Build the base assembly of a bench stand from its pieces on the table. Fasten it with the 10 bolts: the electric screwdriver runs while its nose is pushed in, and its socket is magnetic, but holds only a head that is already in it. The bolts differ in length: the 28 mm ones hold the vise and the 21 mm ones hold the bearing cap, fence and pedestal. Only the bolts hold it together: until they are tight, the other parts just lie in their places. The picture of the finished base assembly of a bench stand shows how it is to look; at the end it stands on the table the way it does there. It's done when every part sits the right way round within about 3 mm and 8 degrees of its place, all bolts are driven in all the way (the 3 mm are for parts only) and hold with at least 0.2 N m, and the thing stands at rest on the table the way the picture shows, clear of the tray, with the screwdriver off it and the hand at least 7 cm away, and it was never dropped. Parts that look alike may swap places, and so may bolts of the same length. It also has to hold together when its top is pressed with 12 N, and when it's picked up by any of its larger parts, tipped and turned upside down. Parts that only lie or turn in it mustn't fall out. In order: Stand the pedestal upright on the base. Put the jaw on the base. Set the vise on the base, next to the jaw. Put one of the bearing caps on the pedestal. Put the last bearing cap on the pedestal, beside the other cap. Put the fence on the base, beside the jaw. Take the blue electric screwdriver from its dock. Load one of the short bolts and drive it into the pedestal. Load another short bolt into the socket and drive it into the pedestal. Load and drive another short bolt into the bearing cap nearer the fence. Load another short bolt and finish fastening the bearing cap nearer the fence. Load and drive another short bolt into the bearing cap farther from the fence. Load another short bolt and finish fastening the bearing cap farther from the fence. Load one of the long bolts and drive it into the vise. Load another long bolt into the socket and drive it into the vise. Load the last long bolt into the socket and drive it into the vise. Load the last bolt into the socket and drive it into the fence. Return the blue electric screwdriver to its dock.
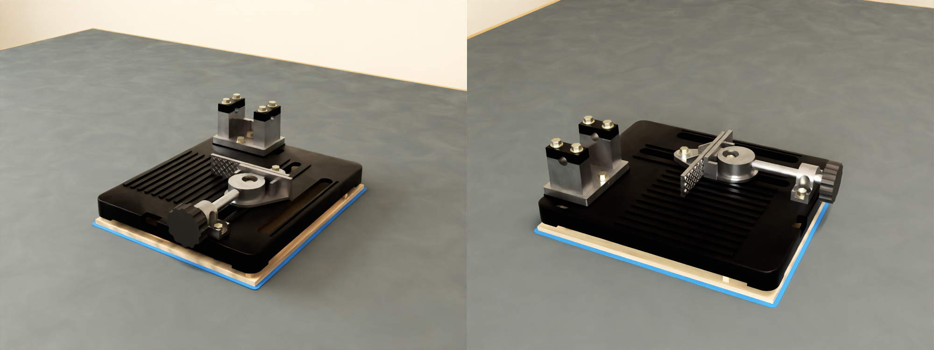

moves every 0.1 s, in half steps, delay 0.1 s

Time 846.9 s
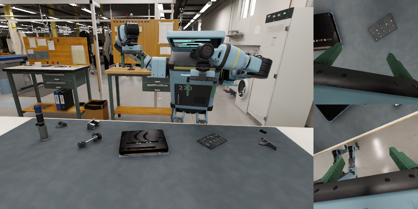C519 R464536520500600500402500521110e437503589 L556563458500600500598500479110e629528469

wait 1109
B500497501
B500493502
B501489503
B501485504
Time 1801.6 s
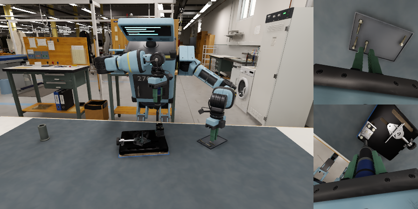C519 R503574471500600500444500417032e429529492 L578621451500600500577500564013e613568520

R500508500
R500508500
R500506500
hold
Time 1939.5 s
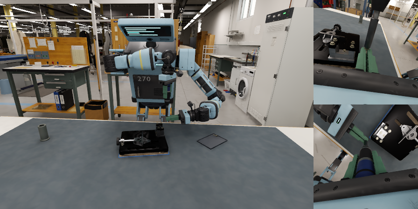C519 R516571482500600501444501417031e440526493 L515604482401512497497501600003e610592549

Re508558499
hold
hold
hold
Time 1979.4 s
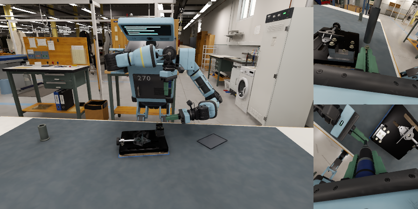C519 R517567481500600500444500417031e442524494 L515603482401515498498500600004e606595550

R492512507 L500498500
R496508506
R499506503
R498504501
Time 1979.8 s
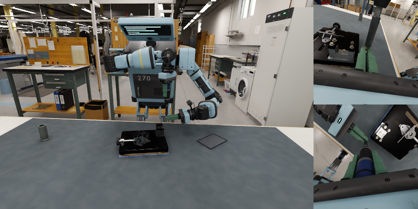C519 R516569482500600500444500417031e440526493 L515603482401515498498500600004e606595550

R498506501
R500510500
R500512500
R500510500
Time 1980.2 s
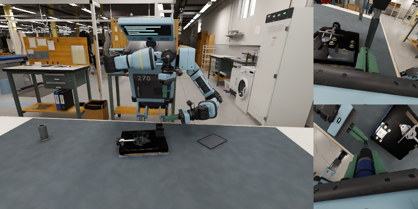C519 R516571482500600500444500417031e440527493 L515604482401516498498500600004e606595550

hold
hold
hold
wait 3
Re511558501
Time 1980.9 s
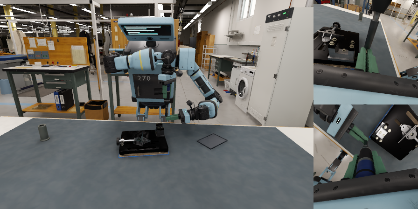C519 R516571482500600500444500417031e440527493 L515604482401516498498500600004e606595550

hold
hold
hold
hold
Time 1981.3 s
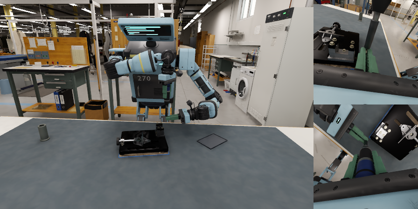C519 R516571482500600500444500417031e441534493 L515603482401516498498500600004e606595550

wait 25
L500498500501500502514
L500498500501500502509
hold
hold
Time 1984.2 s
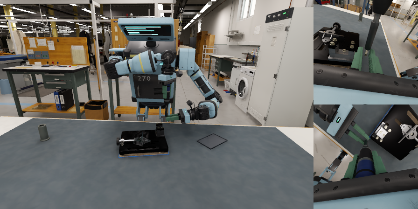C519 R516572482500600500444500417031e441535493 L515603482401515498498500600017e606595550

L504502501
R500492500e500488500 L517500501
R499482498e497474499 L535490499
R493468490e496458499 L550468499
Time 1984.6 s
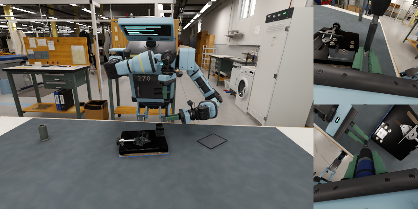C519 R516572482501600500444500417031e441534493 L516603482401515498498500600013e607595551

R487458479e487446500 L559448500
R474450458e481444500 L563438499
R462458441 L558444498
R454470427 L545456496
